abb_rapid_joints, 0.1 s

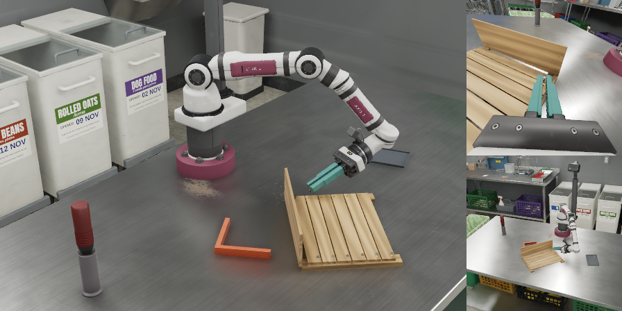R joints -29 76 63 -82 125 -70, 363 32 52, -32 -87 -37, -94 34 1, 6. Camera 1293 -1259 952, -61 65 -45, 74 67 -3
MoveAbsJ [-29.1,76.1,62.9,-82.5,125.2,-70.1], vmax, fine, tool0;
g_MoveTo 6.1;

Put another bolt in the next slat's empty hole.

MoveAbsJ [-28.8,76.6,63.5,-81.5,123.3,-68.3], vmax, fine, tool0;
g_MoveTo 0.1;
